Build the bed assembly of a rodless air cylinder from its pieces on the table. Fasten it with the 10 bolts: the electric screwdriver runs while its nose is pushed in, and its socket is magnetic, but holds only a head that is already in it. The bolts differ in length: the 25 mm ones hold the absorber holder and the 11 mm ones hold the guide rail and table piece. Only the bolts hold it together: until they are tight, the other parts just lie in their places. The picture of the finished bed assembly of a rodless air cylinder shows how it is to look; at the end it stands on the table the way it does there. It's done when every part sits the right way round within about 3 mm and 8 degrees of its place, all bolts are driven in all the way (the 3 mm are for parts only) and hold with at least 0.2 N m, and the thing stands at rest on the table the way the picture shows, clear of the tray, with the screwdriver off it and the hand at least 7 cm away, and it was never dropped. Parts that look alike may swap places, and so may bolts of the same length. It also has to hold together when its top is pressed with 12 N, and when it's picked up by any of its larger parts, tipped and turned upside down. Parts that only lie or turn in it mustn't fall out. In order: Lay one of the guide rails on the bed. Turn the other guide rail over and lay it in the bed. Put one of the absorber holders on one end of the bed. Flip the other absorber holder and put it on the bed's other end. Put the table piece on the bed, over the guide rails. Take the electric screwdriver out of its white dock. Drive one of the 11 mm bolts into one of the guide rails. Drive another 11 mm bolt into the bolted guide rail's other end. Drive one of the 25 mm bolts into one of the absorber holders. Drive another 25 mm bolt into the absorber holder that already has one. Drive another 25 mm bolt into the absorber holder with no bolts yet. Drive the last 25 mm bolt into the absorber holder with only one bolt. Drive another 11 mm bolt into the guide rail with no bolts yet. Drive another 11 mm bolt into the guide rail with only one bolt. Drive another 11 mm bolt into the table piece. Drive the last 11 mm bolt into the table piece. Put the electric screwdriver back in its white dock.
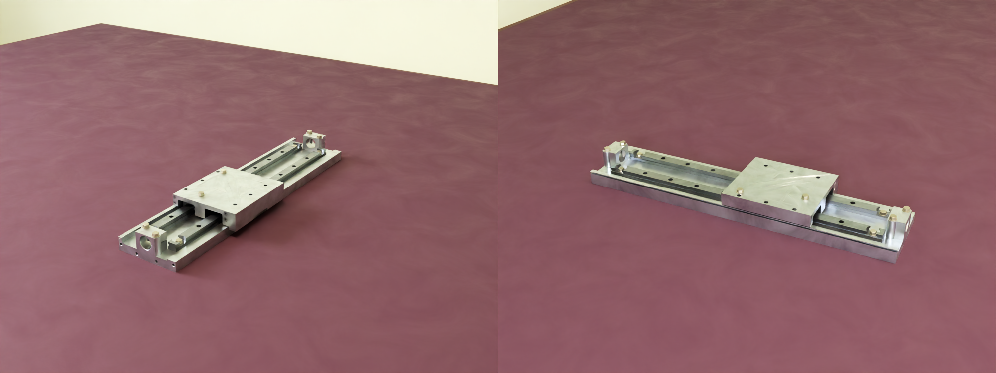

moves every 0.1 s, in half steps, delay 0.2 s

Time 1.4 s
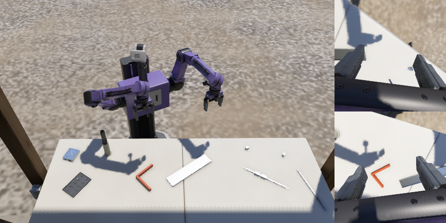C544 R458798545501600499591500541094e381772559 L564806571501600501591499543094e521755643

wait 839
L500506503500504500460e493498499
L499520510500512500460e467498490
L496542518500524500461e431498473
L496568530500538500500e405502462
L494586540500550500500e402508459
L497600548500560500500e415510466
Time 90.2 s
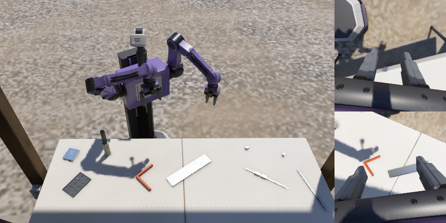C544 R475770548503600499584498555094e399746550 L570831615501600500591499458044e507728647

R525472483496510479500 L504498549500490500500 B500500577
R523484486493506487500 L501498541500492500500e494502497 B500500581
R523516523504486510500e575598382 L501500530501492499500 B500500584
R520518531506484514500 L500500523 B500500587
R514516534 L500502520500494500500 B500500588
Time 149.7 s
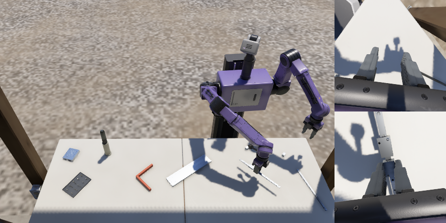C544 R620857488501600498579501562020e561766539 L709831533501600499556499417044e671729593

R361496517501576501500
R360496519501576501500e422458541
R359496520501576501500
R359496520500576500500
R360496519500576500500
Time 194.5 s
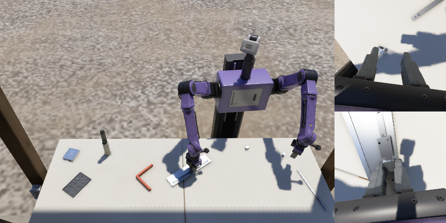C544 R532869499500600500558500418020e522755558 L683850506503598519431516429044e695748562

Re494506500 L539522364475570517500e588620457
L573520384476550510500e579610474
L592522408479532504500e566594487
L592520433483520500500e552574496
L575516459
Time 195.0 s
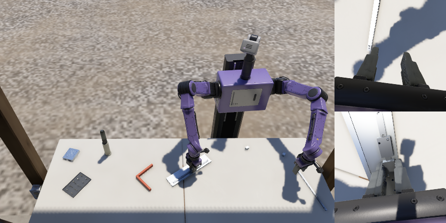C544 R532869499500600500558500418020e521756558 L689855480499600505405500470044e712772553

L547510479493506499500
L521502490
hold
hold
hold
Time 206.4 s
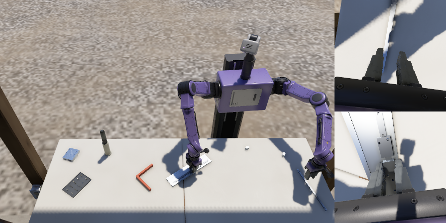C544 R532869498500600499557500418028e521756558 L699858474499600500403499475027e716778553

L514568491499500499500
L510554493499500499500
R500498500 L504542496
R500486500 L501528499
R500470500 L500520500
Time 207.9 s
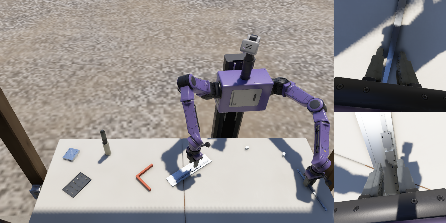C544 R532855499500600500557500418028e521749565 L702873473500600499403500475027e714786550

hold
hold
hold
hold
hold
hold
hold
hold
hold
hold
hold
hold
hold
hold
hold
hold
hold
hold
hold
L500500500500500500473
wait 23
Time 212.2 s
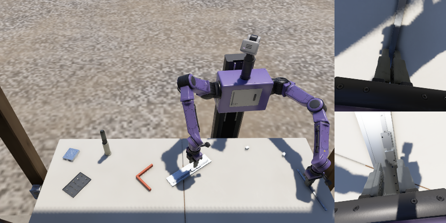C544 R532855499500600500557500418028e521749565 L702873473500600499403500475009e714786550

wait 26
R507498501499496496496 L500490500
R520494500497490489500 L500472500
R540490503491482477500 L496446501501496501500e509478508
R561482504486474463500 L486420503501490504500
R579476508477466452500 L467408510504478513500
R591472508473462445500e404564560 L443410517509462523500
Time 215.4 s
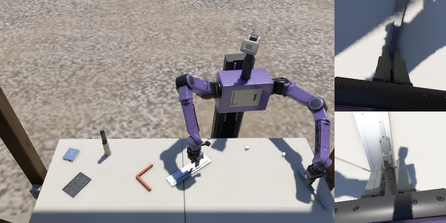C544 R537854499510599497563491423024e516751568 L701866473499600500404499473009e715784551

R596470508469460443500 L425424524514448528500
R599468508463460443500 L412436528520440534500
R599464508460462444500 L410442528523438534500
R598462507456464445500 L407444528528438534500
R598460507453466445500 L405444530531438534500
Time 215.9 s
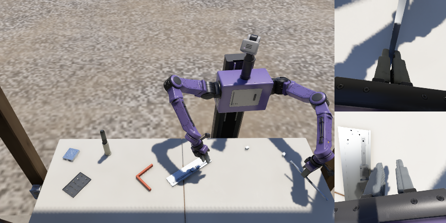C544 R556848501548586484570451448024e499765579 L687851477480598505419487443009e716777553

R596462508452468446500 L405444530535438532500
R596462511449470446500 L405444530537440531500
R593462511448474448500 L407444531541442530500
R591460511445478448500 L408444530542444528500
R589460513443482449500 L408444530545446528500
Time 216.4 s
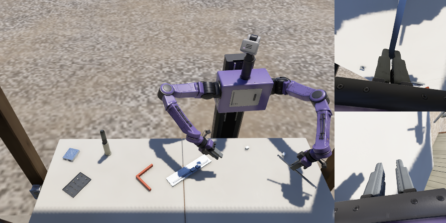C544 R575840502579555475553417485024e490786584 L668840483455589513454490412009e715773554

R588460511441486449500 L407442528548448528500
R586460513441490449500 L408440527552450527500
R585460514441494449500 L408440527555452527500
R583460513439500451500 L410442528558454524500
R583458513439504451500 L410442528559458525500
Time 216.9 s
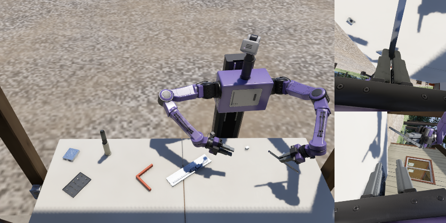C544 R593832505595514470522406526024e490794580 L649828489434572520488516402009e713771554

R582458511438508449500 L412442528561460524500
R586456507445510453500 L414442527562464523500
R593456500455510460500 L418444526564468521500
R592458493469508472500 L427450523557474520500
R581466487 L442460518547480515500
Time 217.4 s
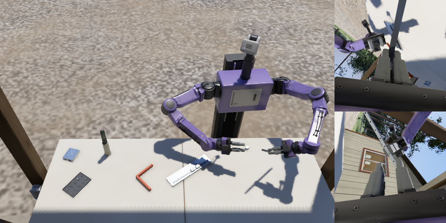C544 R610824506591472471495421561024e497802565 L632816494418551526508555417009e712770554

R559476489 L462472513531488511500
L479484507517494506500
hold
hold
hold
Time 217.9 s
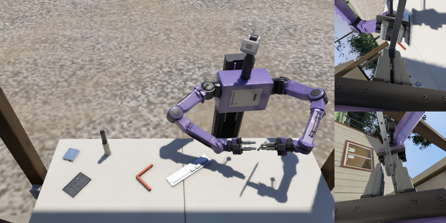C544 R621819504588463471491426567024e504806557 L624811497412539528510572432009e711771553

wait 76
R503500500
R508498497
R518494496500500497500
R528490491
R534486491
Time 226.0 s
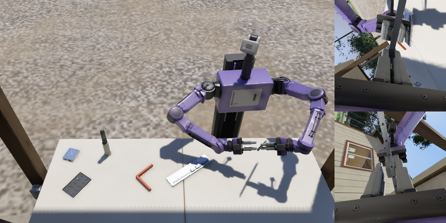C544 R623819504588463471491426567024e505806556 L623811497412539528510572432009e711771553

R531488491
R525490494
R517492494
R511494497
R506496497
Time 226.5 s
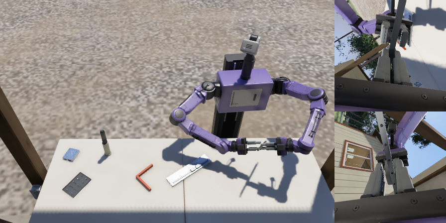C544 R628816502588462471490426567024e509807552 L623811497412539528510572432009e711771553

R504498499
hold
R503498500
hold
R501498501500500500476
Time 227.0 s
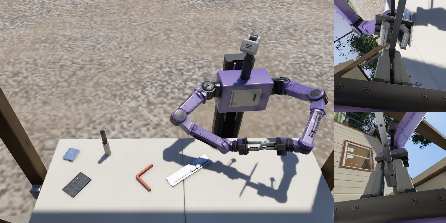C544 R629816502588462471490426567024e510807552 L623811497412539528510573432009e711771553

hold
hold
R500500500
hold
hold
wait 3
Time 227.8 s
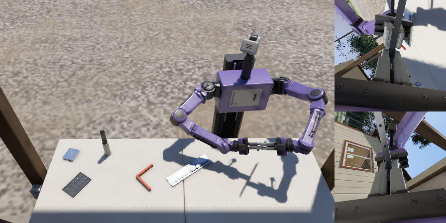C544 R629816502588462471490426567009e510807551 L623811497412539528510573432009e711771553

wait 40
L499498501500500500535
hold
hold
hold
R492502503 L508498497
R476510507501500501500 L524492493
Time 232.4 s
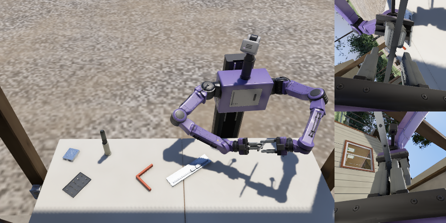C544 R629816502588462471490426567009e510807551 L623811497412539528510572432044e711770553

R452522509510498507500 L547486490500500497500
R429532509523494520500 L574486491497500492500
R412538506537492531500 L593496505494500483500
R404542503548492540500 L609516529490500467500
R402544499557494545500 L616536551486500458500
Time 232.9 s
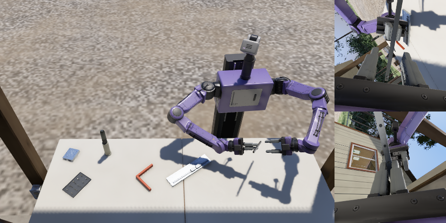C544 R620821503591473470495419559009e502803559 L633809495413542527513571431044e714769555

R401546497559498548500 L619548562484500451500e560450576
R401546495559502548500 L620552566484500448500
R400546493558506547500 L620552566484502445500
R400546493557508548500 L620552566484502445500
R397546493557512548500 L620550566483502446500
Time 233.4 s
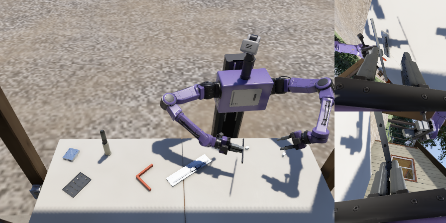C544 R600830503594514469522405524009e493789574 L657818506431569521534557425044e726760570

R393546495557516551500 L622552568483502446500
R388544496555520552500 L623550569484500445500
R384542497554524554500 L626550569484500445500e526474588
R384542497551528554500 L625548568483500443500
R387540497550530552500 L619546565483502446500
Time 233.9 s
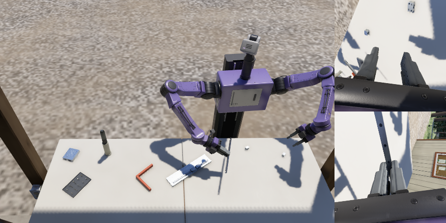C544 R579839503580555474552416484009e498766579 L681828520461591512550532420044e733753587

R395536497544528549500 L608540556486502452500
R404530497537528545500 L596536551489502458500e528512562
R404530497534528545500 L579530542491500463500e562568554
R398532497535532549500 L565524534493500470500e585614545
R390534500535536555500 L547516521493500479500e571610531
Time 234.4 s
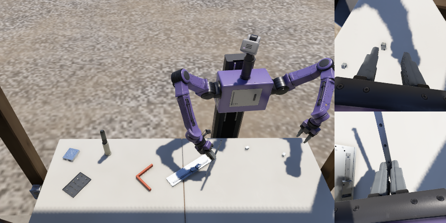C544 R556847503550585483569449449009e516746575 L704837532493600502556506417044e738753602

R385534499534540557500 L530508510
R383538499530540558500 L513504504
R381544500526540557500
R397554502520532548500 L499500501500500497500
R421564500513522535500
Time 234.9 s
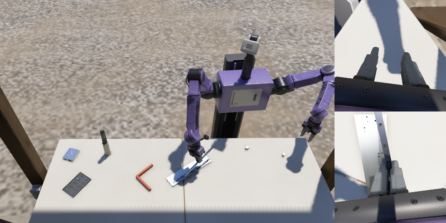C544 R534855503512599495563489423009e538740564 L708838534500600499556499417044e747768607

R445568499507512521500
R463564500
R477548500
R489526500
hold
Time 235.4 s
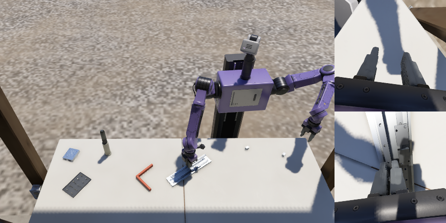C544 R525867503499600500558500418009e544748553 L708838534501600499556499417044e747767607

hold
hold
hold
hold
hold
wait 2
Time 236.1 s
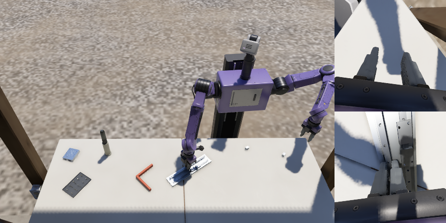C544 R524868503499600500558500418009e544748553 L708838534501600499556499417044e747767607

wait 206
R499502501
R500504503
R500506503
R500506503
R499506501
R500506500
R500504500
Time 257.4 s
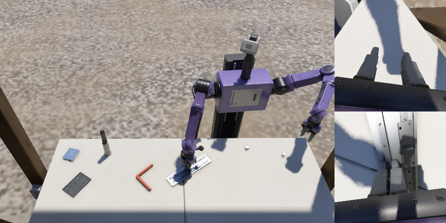C544 R524869503499600500558500418009e543749552 L708839534501600499556499417044e747767607

R500504500
R500504500
hold
hold
hold
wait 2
